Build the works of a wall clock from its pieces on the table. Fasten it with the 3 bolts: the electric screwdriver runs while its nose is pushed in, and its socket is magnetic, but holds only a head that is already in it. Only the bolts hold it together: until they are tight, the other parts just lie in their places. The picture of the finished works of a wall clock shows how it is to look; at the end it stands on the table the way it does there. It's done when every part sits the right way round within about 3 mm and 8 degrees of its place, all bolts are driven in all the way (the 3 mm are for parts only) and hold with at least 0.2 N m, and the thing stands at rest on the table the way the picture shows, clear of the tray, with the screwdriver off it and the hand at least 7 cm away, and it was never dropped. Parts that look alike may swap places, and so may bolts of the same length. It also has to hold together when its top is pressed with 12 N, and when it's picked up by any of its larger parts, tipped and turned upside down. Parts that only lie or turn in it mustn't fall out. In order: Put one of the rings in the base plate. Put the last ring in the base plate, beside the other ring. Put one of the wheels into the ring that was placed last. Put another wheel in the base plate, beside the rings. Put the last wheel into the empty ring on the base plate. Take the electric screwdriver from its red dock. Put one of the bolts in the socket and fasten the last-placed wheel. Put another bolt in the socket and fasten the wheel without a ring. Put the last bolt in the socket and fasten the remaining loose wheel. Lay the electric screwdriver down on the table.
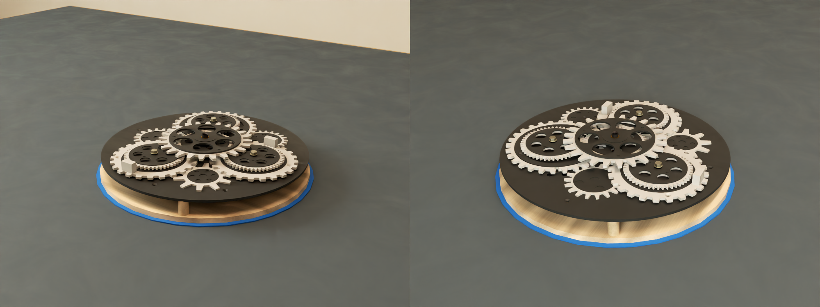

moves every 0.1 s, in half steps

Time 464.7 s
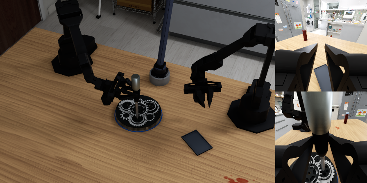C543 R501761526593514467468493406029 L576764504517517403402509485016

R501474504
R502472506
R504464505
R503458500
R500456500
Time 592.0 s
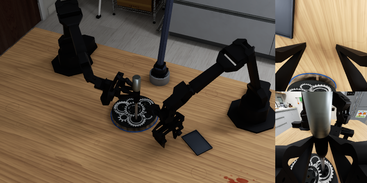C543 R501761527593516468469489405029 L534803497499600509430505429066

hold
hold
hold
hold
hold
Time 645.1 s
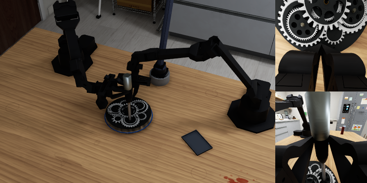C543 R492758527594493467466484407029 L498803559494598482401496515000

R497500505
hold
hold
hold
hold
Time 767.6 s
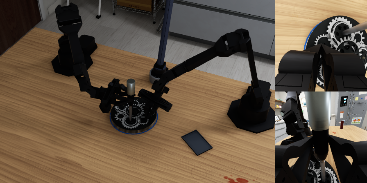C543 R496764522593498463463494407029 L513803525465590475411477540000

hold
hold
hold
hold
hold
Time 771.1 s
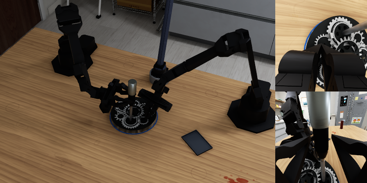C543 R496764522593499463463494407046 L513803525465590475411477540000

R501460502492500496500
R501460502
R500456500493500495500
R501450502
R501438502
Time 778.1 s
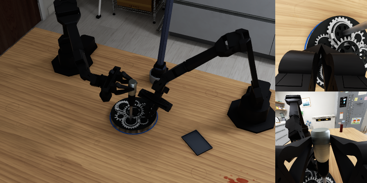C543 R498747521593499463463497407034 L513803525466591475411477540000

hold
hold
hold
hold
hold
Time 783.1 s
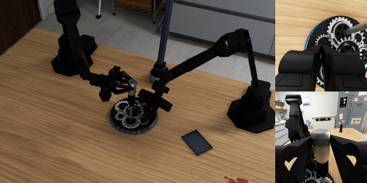C543 R497746521593500463463495407033 L514803525466591475411477540000

hold
hold
hold
hold
hold
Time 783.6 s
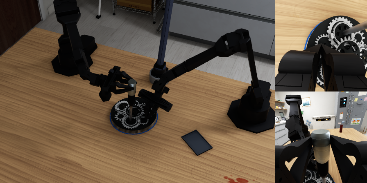C543 R497746521593500463463495407034 L514803525466591475411477540000

hold
hold
hold
hold
hold
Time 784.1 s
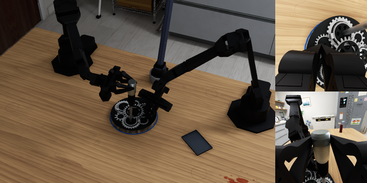C543 R497746521593500463463495407033 L514803525466591475411477540000

hold
hold
hold
hold
hold
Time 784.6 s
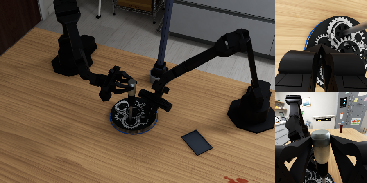C543 R497746521593499463463495407033 L514803525466591475411477540000

hold
hold
hold
hold
hold
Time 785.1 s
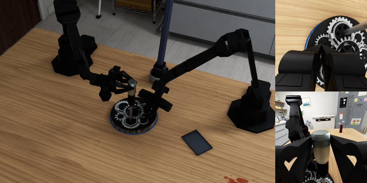C543 R497746521593499463463495407034 L514803525466591475411477540000

hold
hold
hold
hold
hold
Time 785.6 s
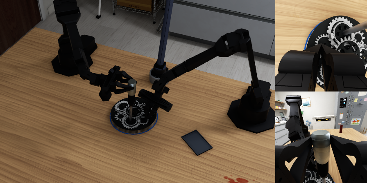C543 R497745521593499463463495407033 L514803525466591475411477540000

hold
hold
hold
hold
hold
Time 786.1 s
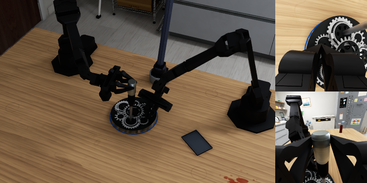C543 R497745521593499463463495407034 L514803525466591475411477540000

hold
hold
hold
hold
hold
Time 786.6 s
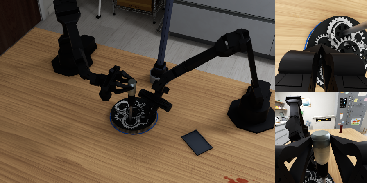C543 R497745521593499463463495407034 L514803525466591475411477540000

hold
hold
hold
hold
hold
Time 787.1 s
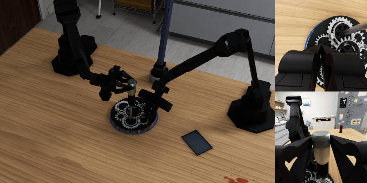C543 R497745521593499463463495407033 L514803525466591475411477540000

hold
hold
hold
L520538499501498489500
L512516498502498496500
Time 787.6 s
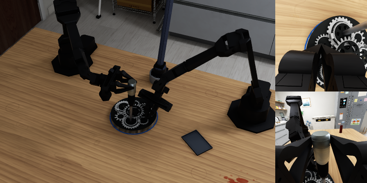C543 R497745521593499463463495407034 L514803525466591475411477540000

L503500500502498499500
L496490501501500504500
L493480501
L489468499501500507500
L487456500499500508500
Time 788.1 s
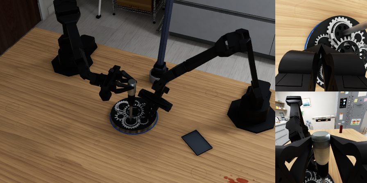C543 R497745521593499463463495407034 L514803525466591475411477540000

L487440500500500510500
L483426504
L476414509502502512500
L462426520502502509500
L447452532502502503500
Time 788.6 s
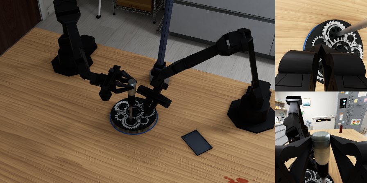C543 R497745521593499463463495407034 L511797527466591476411477540000

R499460506 L431470542503502500500
L423488551
L420490556503502498500
L418488561504502499500
L419486565
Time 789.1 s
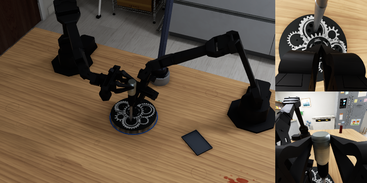C543 R497745521593499463463495407034 L498795536468592478411478540000

L421488568504502499500
L428490567504502499500
L437496563506502501500
L453506547503502500500
L472516530
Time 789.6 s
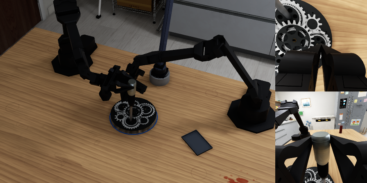C543 R497745521593499463463495407034 L487796547469593481411479541000

L487516516
L492508506501500502500
L493498503
hold
hold
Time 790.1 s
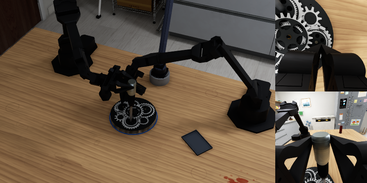C543 R497745521593499463463495407034 L486800548471594481411481541000

hold
hold
hold
hold
hold
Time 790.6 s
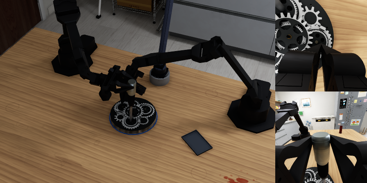C543 R497744521593499463463494407034 L486800548471594481411481541000

hold
hold
hold
hold
hold
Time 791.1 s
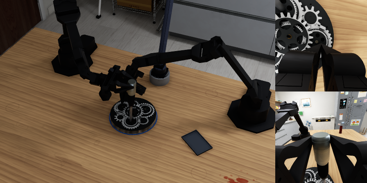C543 R497744521593498463463494407034 L486800548471594481411481541000

hold
hold
hold
hold
hold
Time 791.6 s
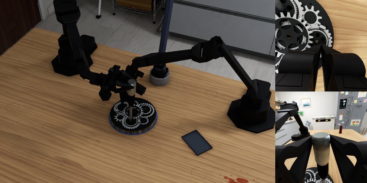C543 R497744521593498463463494407034 L486800548471594481411481541000

hold
hold
hold
hold
hold
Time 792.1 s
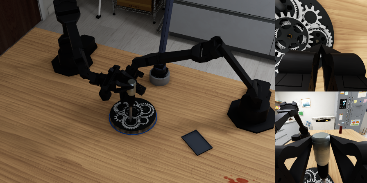C543 R497744521593498463463494407034 L486800548471594481411481541000

hold
hold
hold
hold
hold
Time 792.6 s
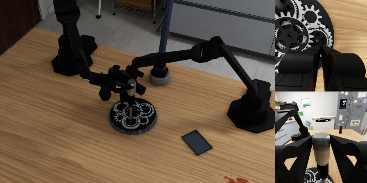C543 R497744521593498463463494407034 L486800548471594481411481541000

hold
hold
hold
hold
L493488501
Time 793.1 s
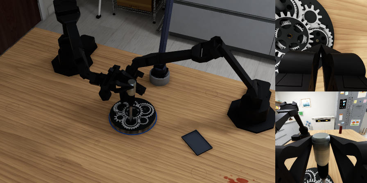C543 R497744521593498463463494407034 L486800548471594481411481541000

hold
hold
hold
hold
hold
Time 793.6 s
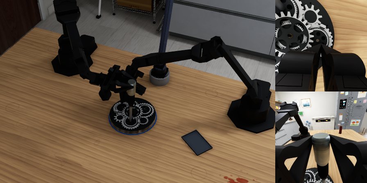C543 R497744521593498463463494407034 L486800548471594481411481541000

hold
hold
hold
hold
hold
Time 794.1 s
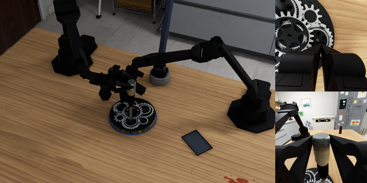C543 R497744521593498463463494407034 L486800548471594481411481541000

hold
hold
hold
hold
hold
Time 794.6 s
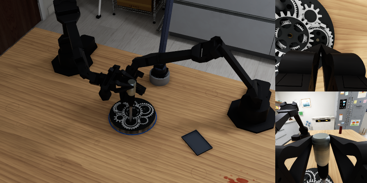C543 R497744521593498463463494407033 L486800548471594481411481541000

hold
hold
hold
hold
hold
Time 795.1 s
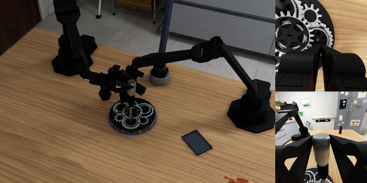C543 R497744521593498463463494407034 L486800548471594481411481541000

hold
hold
hold
hold
hold
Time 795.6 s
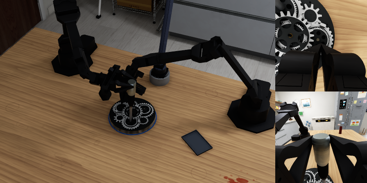C543 R497744521593498463463494407034 L486800548471594481411481541000

hold
hold
hold
hold
L492486499
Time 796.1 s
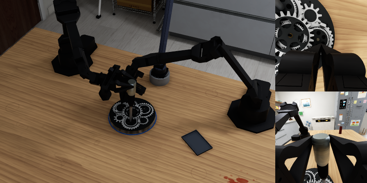C543 R497744521593498463463494407034 L486800548471594481411481541000

L488484497
L482484494
L477484493
R501470504 L475484492
L477486493
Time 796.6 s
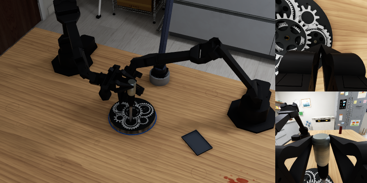C543 R497744521593498463463494407034 L484800548471594481411480541000

L482492494
L489498496
L496504498501500502500
L499504498501500502500
R502472506 L502510499502498499500
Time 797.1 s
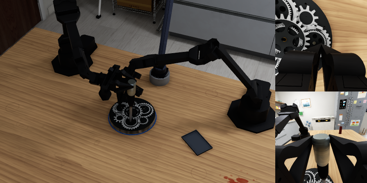C543 R497744521593498463463494407034 L483801547471594481411480541000

L506516498500498497500
L507520497501498494500
R502472506496498495514 L509526498499498493500
R502472506496498495511 L512530498
L514536499500498490500
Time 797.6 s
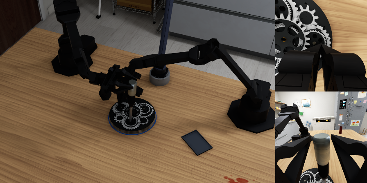C543 R497743521593498463463494407044 L483802547471594481411480541000

L517542499
L518548501500498487500
R499474506 L520554499
R498478507 L523560500500498484500
R495496504499500498500 L526564500
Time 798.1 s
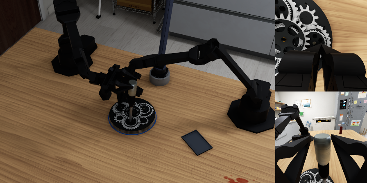C543 R497743521593497463463494407044 L483802547471594481411481541000

R493522498503500500500 L527566499
R492532496 L527566499501498482500
R491530495
R492516499
hold
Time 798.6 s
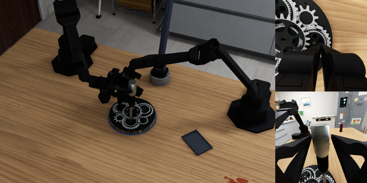C543 R496749521593499463463496407044 L483802547471594481411481541000

hold
R497494500498502497476
hold
R500492500
hold
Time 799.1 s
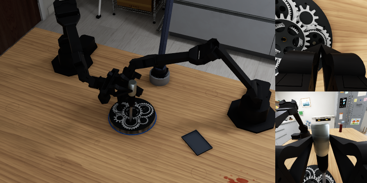C543 R496749521593499463463495407034 L483802547471594481411481541000

hold
hold
hold
hold
hold
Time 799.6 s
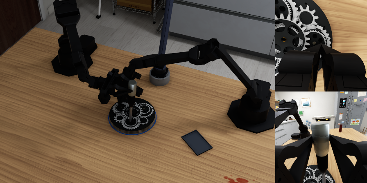C543 R496749521593499463463495407034 L483802547471594481411481541000

hold
hold
hold
hold
hold
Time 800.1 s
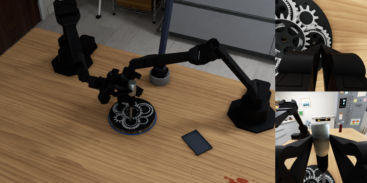C543 R496749521593499463463495407034 L483802547471594481411481541000

hold
hold
hold
hold
hold
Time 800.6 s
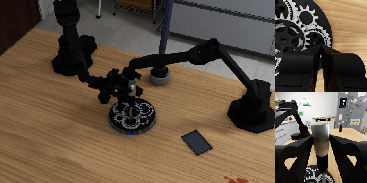C543 R496749521593498463463495407034 L483802547471594481411481541000

hold
hold
hold
hold
hold
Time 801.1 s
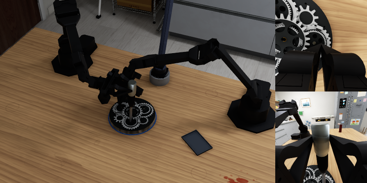C543 R496749521593498463463495407034 L483802547471594481411481541000

hold
hold
hold
hold
hold
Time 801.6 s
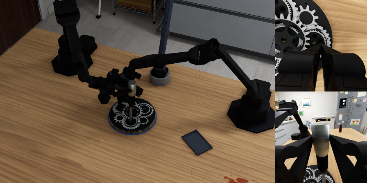C543 R496749521593498463463495407034 L483802547471594481411481541000

hold
hold
hold
hold
hold
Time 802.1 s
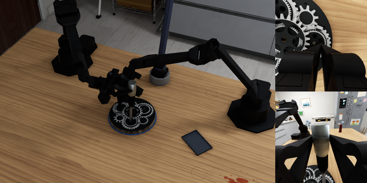C543 R496749521593498463463494407034 L483802547471594481411481541000

hold
hold
hold
hold
hold
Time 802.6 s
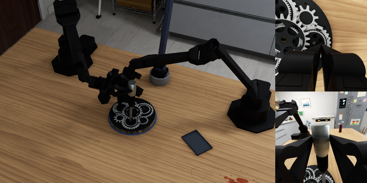C543 R496749521593498463463495407034 L483802547471594481411481541000

hold
hold
hold
hold
hold
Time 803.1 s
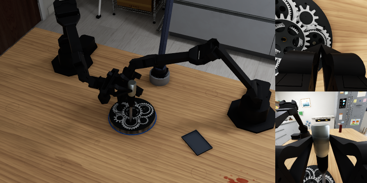C543 R496749521593498463462495407034 L483802547471594481411481541000

hold
hold
hold
hold
hold
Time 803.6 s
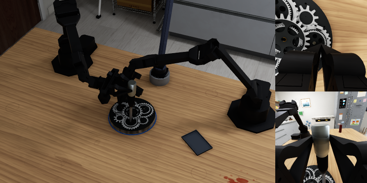C543 R496749521593498463462495407034 L483802547471594481411481541000

hold
hold
hold
hold
hold
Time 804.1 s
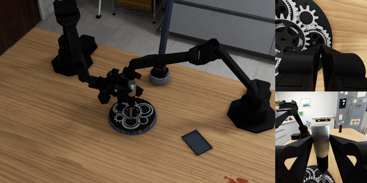C543 R496749521593498463462495407034 L483802547471594480411481541000

hold
hold
hold
hold
hold
